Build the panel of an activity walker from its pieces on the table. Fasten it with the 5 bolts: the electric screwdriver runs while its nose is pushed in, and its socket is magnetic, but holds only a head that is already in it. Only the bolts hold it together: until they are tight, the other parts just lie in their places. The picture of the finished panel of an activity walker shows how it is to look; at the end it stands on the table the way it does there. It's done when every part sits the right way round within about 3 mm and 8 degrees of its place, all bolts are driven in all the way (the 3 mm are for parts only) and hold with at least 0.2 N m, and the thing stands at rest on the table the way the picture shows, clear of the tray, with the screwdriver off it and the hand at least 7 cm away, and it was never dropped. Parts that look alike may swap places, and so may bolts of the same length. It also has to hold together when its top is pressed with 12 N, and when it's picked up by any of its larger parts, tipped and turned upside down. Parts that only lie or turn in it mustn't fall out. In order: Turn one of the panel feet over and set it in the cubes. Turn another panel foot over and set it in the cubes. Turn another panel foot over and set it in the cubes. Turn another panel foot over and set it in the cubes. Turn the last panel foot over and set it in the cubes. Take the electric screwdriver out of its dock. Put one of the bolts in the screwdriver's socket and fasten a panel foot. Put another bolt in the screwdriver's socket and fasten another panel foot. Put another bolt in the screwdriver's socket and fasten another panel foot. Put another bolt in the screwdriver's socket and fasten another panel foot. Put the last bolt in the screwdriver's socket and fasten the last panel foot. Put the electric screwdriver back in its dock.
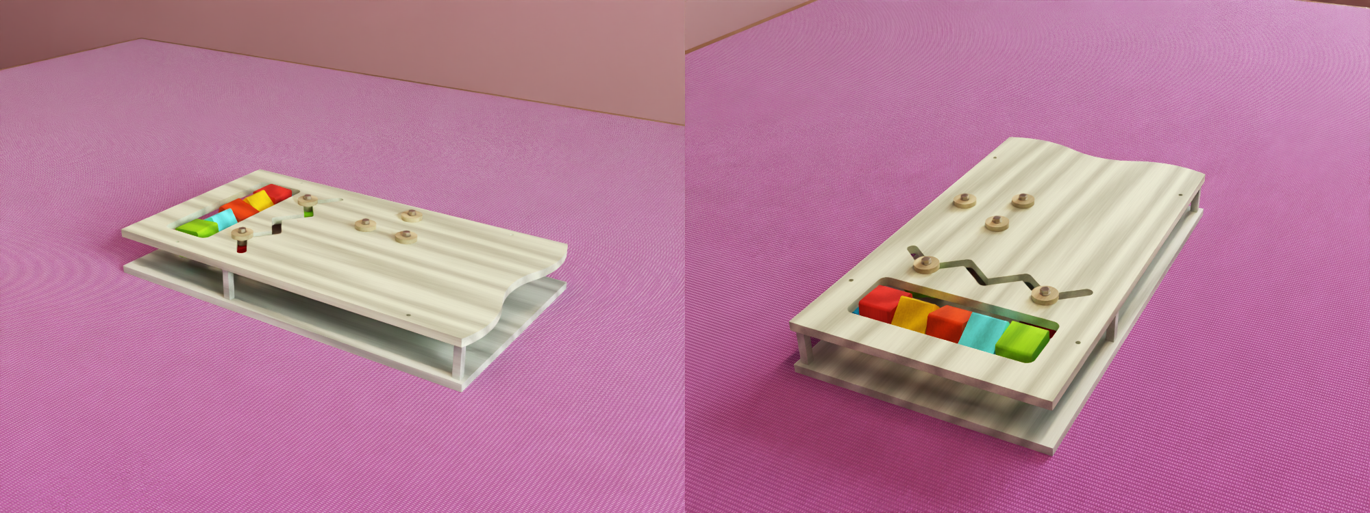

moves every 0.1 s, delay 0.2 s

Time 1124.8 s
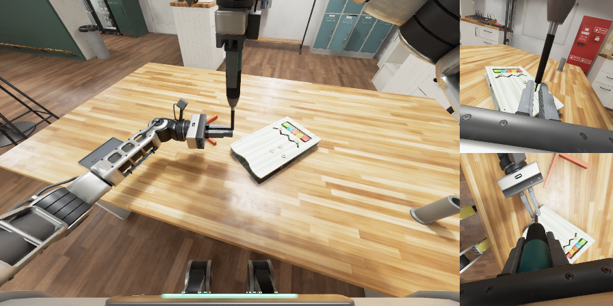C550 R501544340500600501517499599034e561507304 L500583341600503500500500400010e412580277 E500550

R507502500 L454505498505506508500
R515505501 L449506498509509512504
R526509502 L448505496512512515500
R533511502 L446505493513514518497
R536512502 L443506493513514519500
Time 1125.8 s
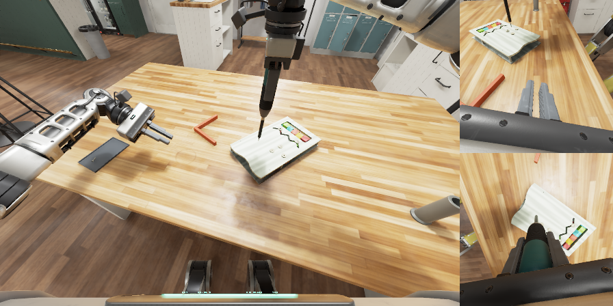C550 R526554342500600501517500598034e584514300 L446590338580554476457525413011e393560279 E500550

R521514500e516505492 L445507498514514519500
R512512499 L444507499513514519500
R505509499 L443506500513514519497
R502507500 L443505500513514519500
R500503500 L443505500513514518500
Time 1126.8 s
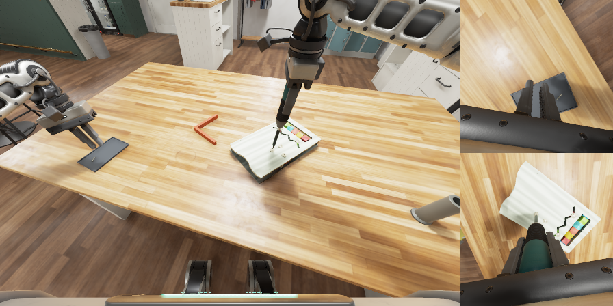C550 R536562342500600500517500598034e592518296 L385596337514599491409509460013e380545271 E500550

L475522502506506508497
L489524501503503504500
L497520501
L500513500
L501506500
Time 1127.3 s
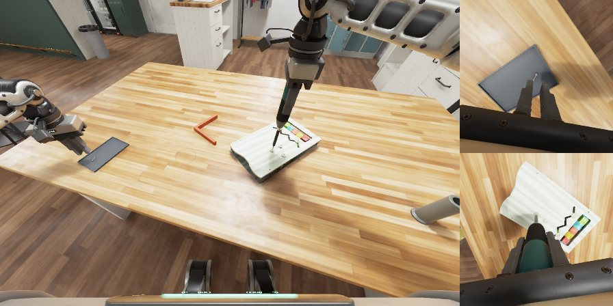C550 R536562342500600500517500598034e592518296 L373606338501600499404500470014e378546267 E500550

hold
hold
hold
hold
hold
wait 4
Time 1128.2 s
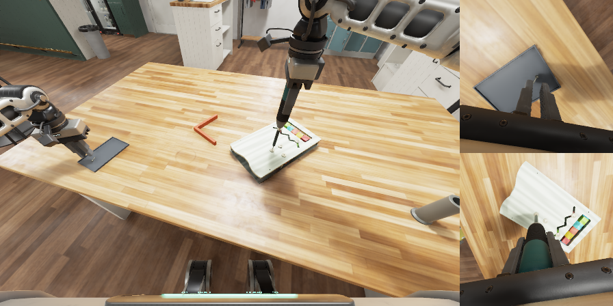C550 R536562342500600500517500598034e592518296 L373608338501600500405500470014e379547267 E500550

hold
hold
hold
hold
hold
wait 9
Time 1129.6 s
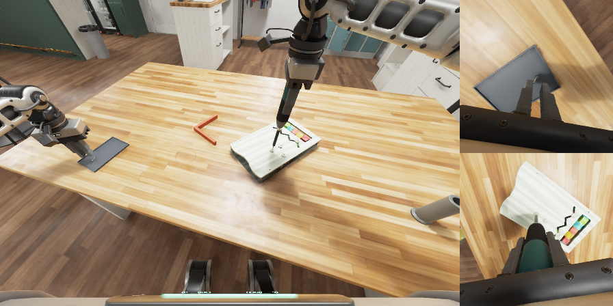C550 R536562342500600500517500598034e592518296 L373608338501600500405500470014e379547267 E500550

hold
hold
hold
hold
hold
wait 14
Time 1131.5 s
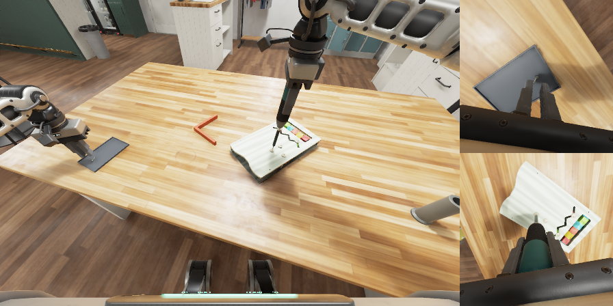C550 R536562342500600500517500598034e592518296 L373608338501600500405500470014e379547267 E500550

hold
hold
hold
hold
hold
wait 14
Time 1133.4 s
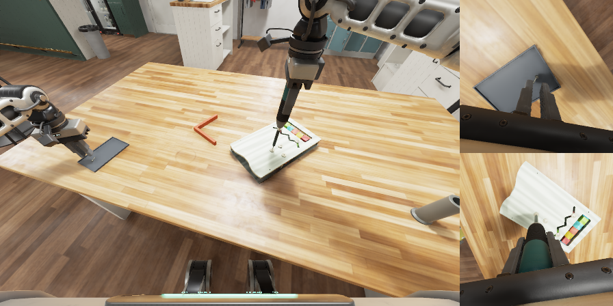C550 R536562342500600500517500598034e592518296 L373608338501600500405500470014e379547267 E500550

hold
hold
hold
hold
hold
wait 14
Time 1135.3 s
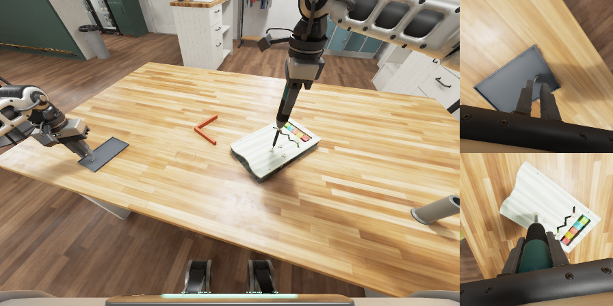C550 R536562342500600500517500598034e592518296 L373608338501600500405500470014e379547267 E500550

hold
hold
hold
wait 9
L500504501
L500509502
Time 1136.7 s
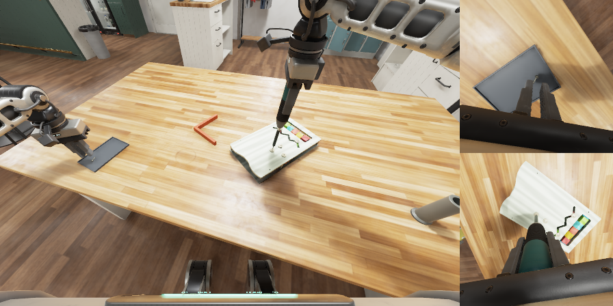C550 R536562342500600500517500598034e592518296 L373608338501600500405500470014e379547267 E500550

L501513502
L501513502500501500500
L501511502
L500509501
L500506501
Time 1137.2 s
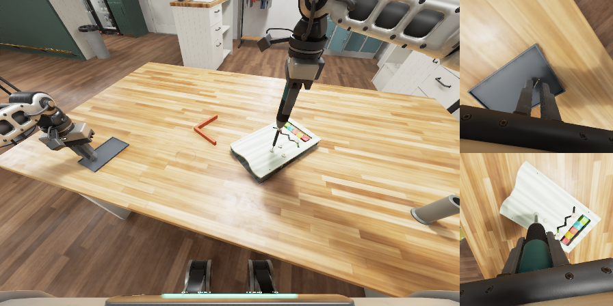C550 R536562342500600500517500598034e592518296 L373613339501600499404501471014e380549268 E500550

L500503501
hold
hold
L500501500500500500486
hold
L501502500
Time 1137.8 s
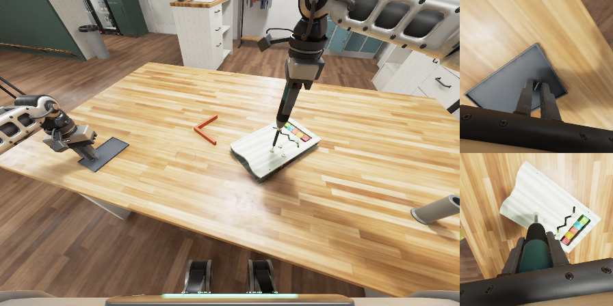C550 R536562342500600500517500598034e592518296 L373615340501600499404500471014e381549269 E500550

hold
hold
hold
hold
hold
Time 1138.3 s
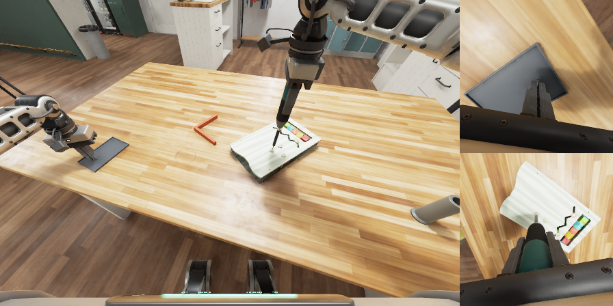C550 R536562342500600500517500598034e592518296 L373615340500600500404500471002e381549269 E500550

hold
hold
hold
hold
hold
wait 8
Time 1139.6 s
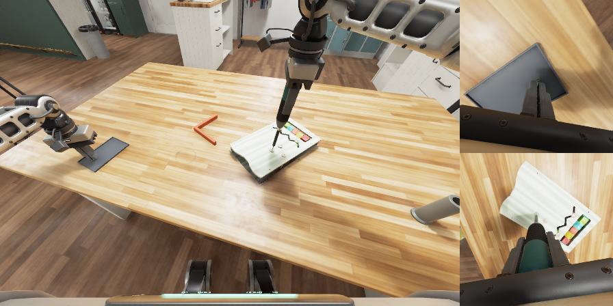C550 R536562342500600500517500598034e592518296 L373615340500600500404500471002e381549269 E500550

hold
hold
hold
hold
hold
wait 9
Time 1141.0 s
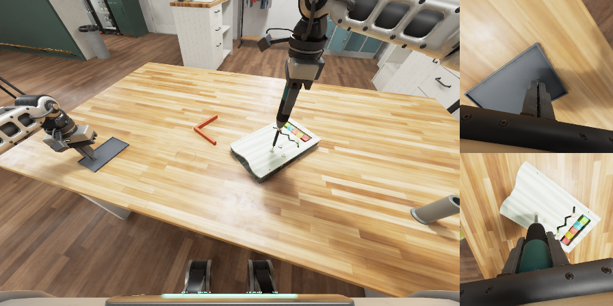C550 R536562342500600500517500598034e592518296 L373615340500600500404500471002e381549269 E500550

hold
hold
hold
hold
hold
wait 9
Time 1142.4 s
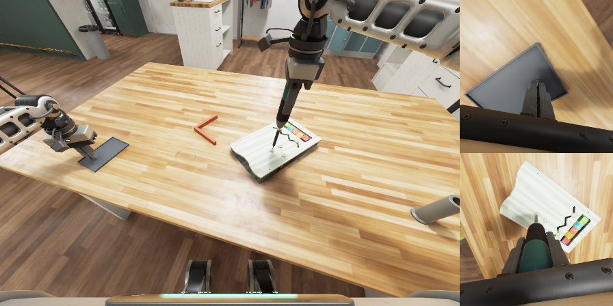C550 R536562342500600500517500598034e592518296 L373615340500600500404500471002e381549269 E500550

R500500500
R499503500
R499505500
R500506500
R500506500
R500507500
hold
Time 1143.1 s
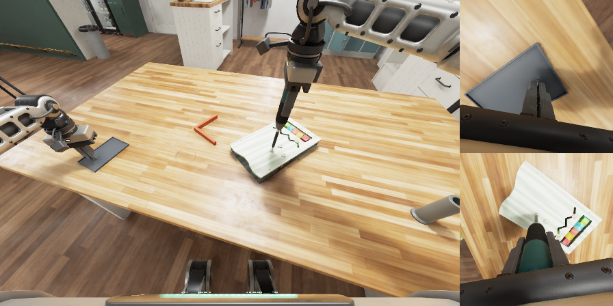C550 R536564342500600501517499598034e592519296 L373615340500600500404500471002e381549269 E500550

R501504501
R501504501
R500505500
hold
R499505499
